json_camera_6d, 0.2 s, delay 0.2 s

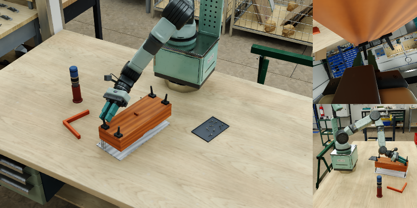R -202 53 1716, -44 83 -34, 80 20 -56, 20. Camera 1239, 0 -80 -61
{"arm": {"position": [-0.202, 0.053, 1.716], "rotation": [0.400, 0.519, 0.756, 0.804, 0.198, -0.561], "gripper": 0.020}}

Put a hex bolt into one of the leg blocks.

{"arm": {"position": [-0.201, 0.046, 1.716], "rotation": [0.401, 0.519, 0.755, 0.803, 0.197, -0.562], "gripper": 0.020}}
